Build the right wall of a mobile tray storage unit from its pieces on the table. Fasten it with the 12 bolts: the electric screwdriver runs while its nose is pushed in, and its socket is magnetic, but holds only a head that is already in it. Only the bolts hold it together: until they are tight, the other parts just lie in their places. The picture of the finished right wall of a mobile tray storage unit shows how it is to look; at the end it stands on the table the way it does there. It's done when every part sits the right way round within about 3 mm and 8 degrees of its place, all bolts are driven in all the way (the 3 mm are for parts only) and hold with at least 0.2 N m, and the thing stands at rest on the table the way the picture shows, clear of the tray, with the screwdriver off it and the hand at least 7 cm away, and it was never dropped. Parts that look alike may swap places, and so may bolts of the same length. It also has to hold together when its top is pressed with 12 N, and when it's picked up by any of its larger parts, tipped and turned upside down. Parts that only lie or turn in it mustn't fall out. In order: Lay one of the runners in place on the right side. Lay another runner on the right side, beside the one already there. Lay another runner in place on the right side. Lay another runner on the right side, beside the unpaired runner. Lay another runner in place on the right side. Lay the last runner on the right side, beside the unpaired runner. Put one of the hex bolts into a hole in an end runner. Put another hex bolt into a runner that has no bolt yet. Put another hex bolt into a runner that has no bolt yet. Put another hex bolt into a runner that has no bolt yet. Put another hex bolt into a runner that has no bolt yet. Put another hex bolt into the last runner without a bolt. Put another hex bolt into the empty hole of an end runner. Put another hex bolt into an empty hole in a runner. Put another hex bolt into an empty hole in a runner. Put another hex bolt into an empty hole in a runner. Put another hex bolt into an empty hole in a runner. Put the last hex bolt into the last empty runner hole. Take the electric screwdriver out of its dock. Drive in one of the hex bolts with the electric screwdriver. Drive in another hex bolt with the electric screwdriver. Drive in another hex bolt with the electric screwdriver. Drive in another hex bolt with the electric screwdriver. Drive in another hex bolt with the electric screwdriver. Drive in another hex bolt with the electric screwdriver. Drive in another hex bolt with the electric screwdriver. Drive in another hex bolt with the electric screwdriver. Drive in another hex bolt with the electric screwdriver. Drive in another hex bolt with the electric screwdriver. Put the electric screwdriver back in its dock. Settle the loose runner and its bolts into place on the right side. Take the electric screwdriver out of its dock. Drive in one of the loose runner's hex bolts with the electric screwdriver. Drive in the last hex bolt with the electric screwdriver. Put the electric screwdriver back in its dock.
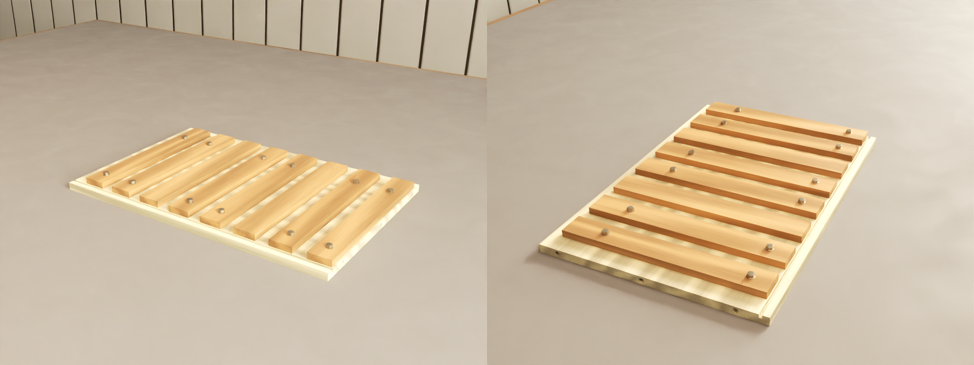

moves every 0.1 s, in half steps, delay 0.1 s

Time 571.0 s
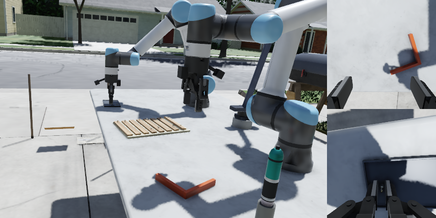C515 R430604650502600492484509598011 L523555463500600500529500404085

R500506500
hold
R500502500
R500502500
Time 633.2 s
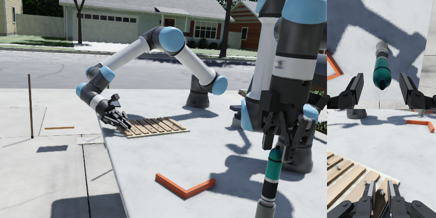C515 R465601538577539449445500416019 L559558386500600500528501404056

L499530502
L500520500
L500512500
hold
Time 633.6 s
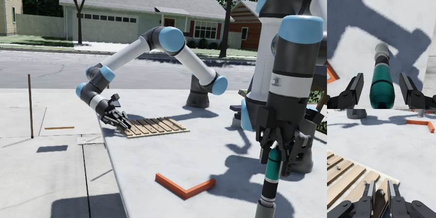C515 R465601538577539449445500416019 L559565386500600500528500404056

hold
L500500500500500500460
L500500500500500500460
L500500500500500500460
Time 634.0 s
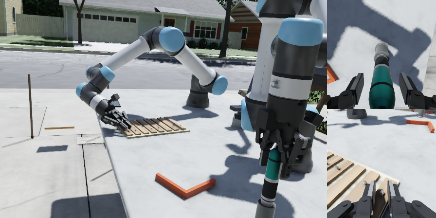C515 R465601538577539449445500416019 L559566386500600500528500404045

L500502500500500500490
L500500500501500498490
L500500500501500498490
hold
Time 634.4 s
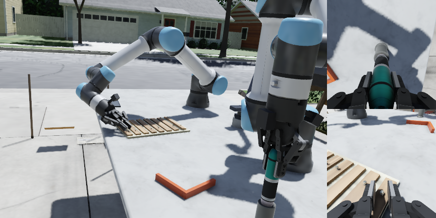C515 R465601538577539449445500416019 L559566386500600500528500404030

hold
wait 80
R500498500
R500484500 L502484501
R500466500500500500481 L501462503
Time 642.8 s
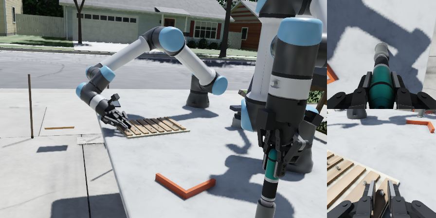C515 R465600538577539449445500416019 L559565386500600500528500404030

R512454521502506501500 L500430500
R527452547505512504500 L498410499
R541464568506520506500 L497398501
R547480582506524506500 L496396507
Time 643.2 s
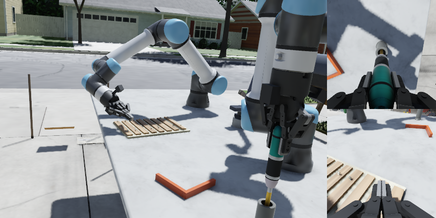C515 R469591544573541446440501420000 L559550386500600500528500404030

R553492591506526506500 L486410531
R551496588506526506500 L473438563
R552502586506526506500 L465464583
R552508586506526506500 L462482593
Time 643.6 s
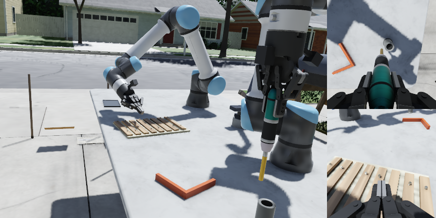C515 R480589563559547434425501434000 L556534395501600500529499404030

R549514581507524504500 L459494596
R546518578505522504500 L457496600
R540520565505520504500 L460496598
R533520553503516503500 L460496598
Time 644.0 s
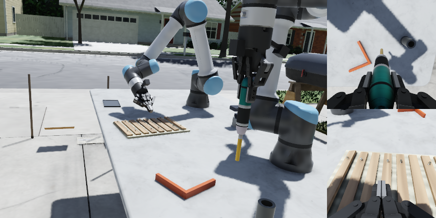C515 R491592581544551426414500449000 L547532417501600500529499404030

R521524534502510501500 L460498597
R511528518 L458500598
R504524506502500501500 L459500596501500503500
R499518502502500501500 L458502598
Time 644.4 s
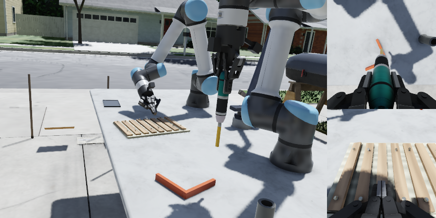C515 R495597587539553424411500455000 L538533438501600499529499404030

R498514499 L458502598
R498510499 L460504598
R500506500 L460504597
R500504500 L460506597
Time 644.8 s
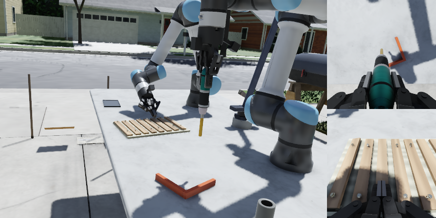C515 R495600587538553425411500455000 L529534459501600499529499404030

L460508597
L457510600
L459512596
L459514596
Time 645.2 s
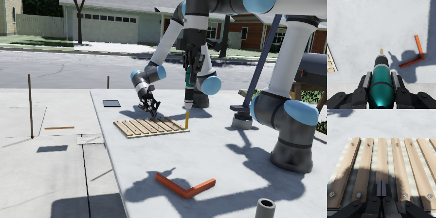C515 R495601587538553425411500455000 L520536481501600499529499404030

L459514596
L459514596
L459516596
L459518594
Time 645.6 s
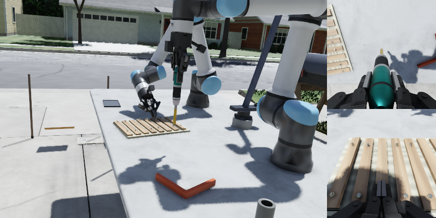C515 R495600587538553425411500455000 L512539502501600499529499404030

L459516594
L459518596
L459520596
L457522595
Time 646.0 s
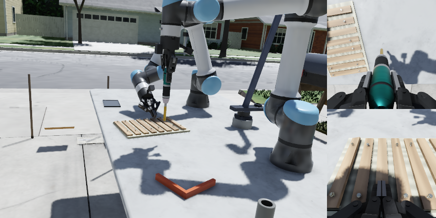C515 R495600587538553425411500455000 L503543523501600499529499404030

L459522590
L462524586
L468522574
L472522560
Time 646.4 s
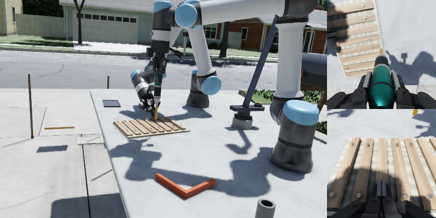C515 R495601587538553425411500455000 L495549542500600499529499404030

L482524536
L493530517
L497526503
L500518500
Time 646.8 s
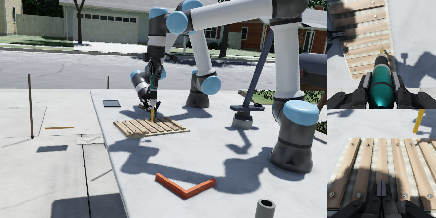C515 R495601587538553425411500455000 L492555549500600500529500404030

L501510498
L501506498
L500504500
L500502500
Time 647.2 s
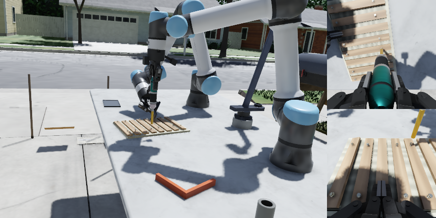C515 R495601587538553425411500455000 L492557549500600500529500404030

hold
hold
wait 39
R498502499
R498506499
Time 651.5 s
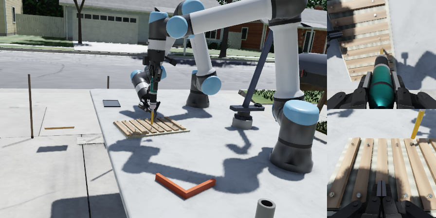C515 R495601587538553425411500455000 L492558549500600500529500404030

R498506499
R500504500
R500504500
R500504500
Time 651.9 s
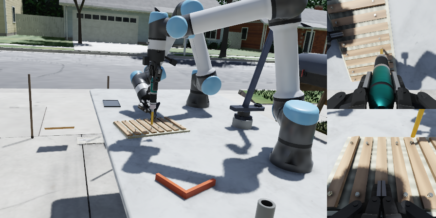C515 R494602587538553425411500455000 L492558549500600500529500404030

hold
R500502500
R500504500
hold
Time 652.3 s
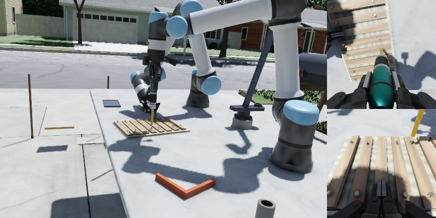C515 R494602587538553424411500455000 L492558549500600500529500404030

hold
hold
hold
hold
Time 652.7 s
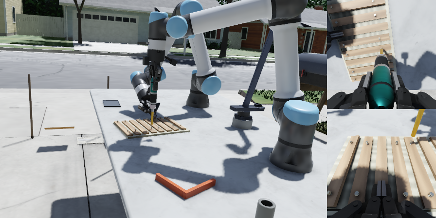C515 R494602587538553424411500455000 L492558549500600500529500404030

hold
hold
R500506500
R500508500
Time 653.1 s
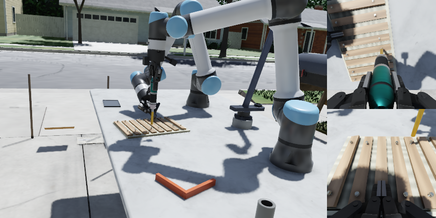C515 R494602587539553424411500455000 L492558549500600500529500404030

R500510500
hold
hold
hold
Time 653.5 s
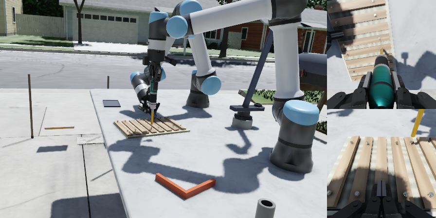C515 R494602587539552424411500455000 L492558549500600500529500404030

hold
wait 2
R500512500
hold
hold
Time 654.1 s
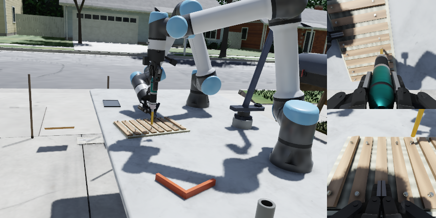C515 R494602587539552424411500455000 L492557549500600500529500404030

hold
hold
hold
hold
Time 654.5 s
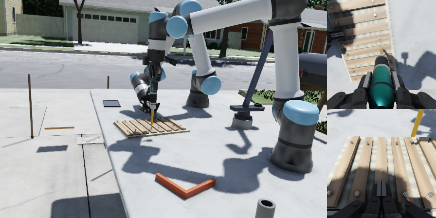C515 R494602587539552424411500455000 L492558549500600500529500404030

hold
hold
hold
hold
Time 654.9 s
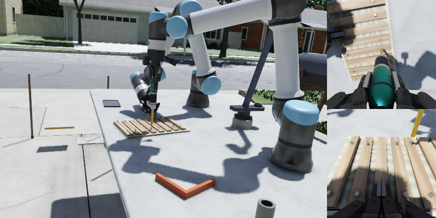C515 R494602587539552424411500455000 L492558549500600500529500404030

hold
hold
hold
hold
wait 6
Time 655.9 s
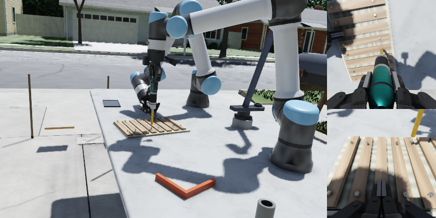C515 R494602587539552424411500455000 L492558549500600500529500404030

hold
hold
hold
hold
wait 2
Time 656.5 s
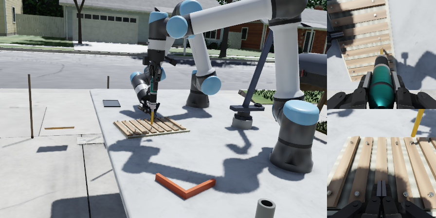C515 R494602587539552424411500455000 L492558549500600500529500404030

hold
R500510500
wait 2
R500512500
hold
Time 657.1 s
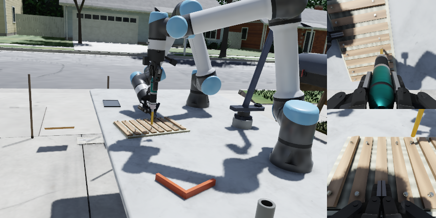C515 R494602587539552424411500455000 L492558549500600500529500404030

hold
hold
hold
hold
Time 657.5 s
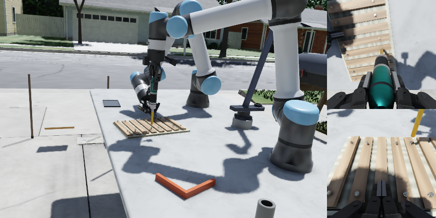C515 R494602587539552424411500455000 L492558549500600500529500404030

hold
hold
hold
hold
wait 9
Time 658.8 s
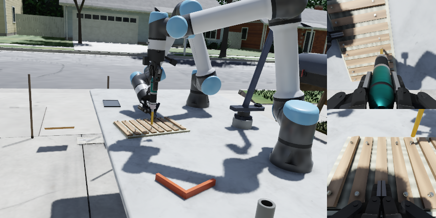C515 R494602587539552424411500455000 L492558549500600500529500404030

hold
L500502500
L499508502
L499512502
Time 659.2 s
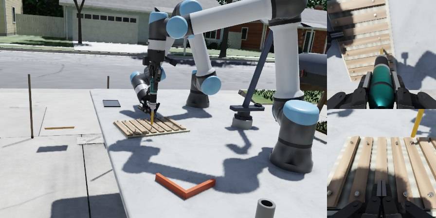C515 R494602587539552424411500455000 L492558549500600500529500404030

L499516502
R500510500 L500518500
L500518500
L500518500
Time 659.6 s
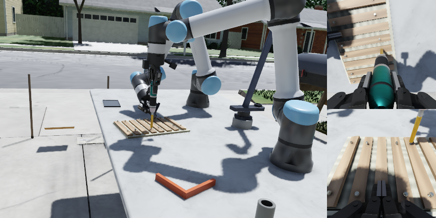C515 R494602587539552424411500455000 L492562549500600499529499404030

L500522500
R500512500 L502516501
L502516501
L502518501
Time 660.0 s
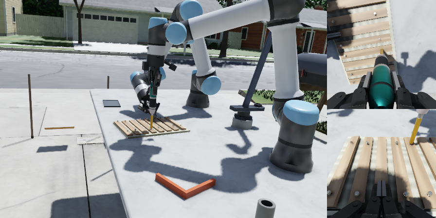C515 R494602587539552424411500455000 L492563549500600499529500404030

hold
L503516499
hold
hold
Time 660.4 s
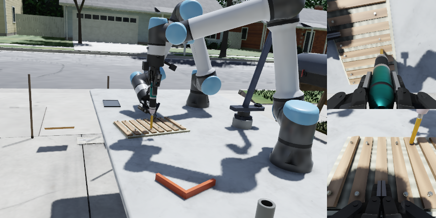C515 R494602587539552424411500455000 L492563549500600500529500404030

hold
L500516500
hold
R500510500
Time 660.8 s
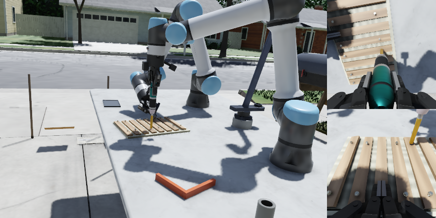C515 R494602587539552424411500455000 L491563549500600500529500404030

hold
hold
hold
R500512500
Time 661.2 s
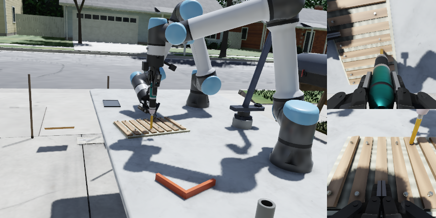C515 R494602587539552424411500455000 L491563549500600500529500404030

L500516500
hold
hold
R500510500
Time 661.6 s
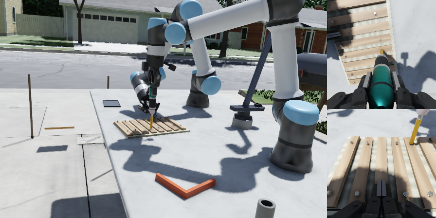C515 R494602587539552424411500455000 L491563549500600500529499404030

hold
hold
hold
R500512500
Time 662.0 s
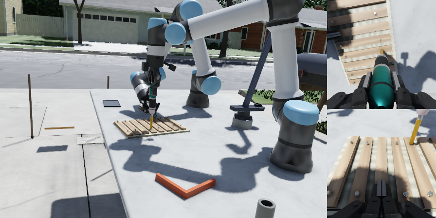C515 R494602587539552424411500455000 L491564549500600500529499404030

L503516499
hold
hold
hold
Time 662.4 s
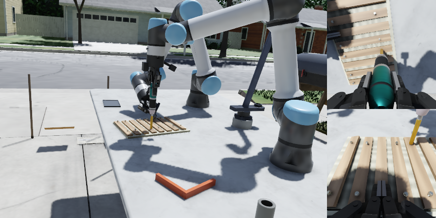C515 R494602587539552424411500455000 L491564549500600500529500404030

hold
R500510500
hold
L500516500
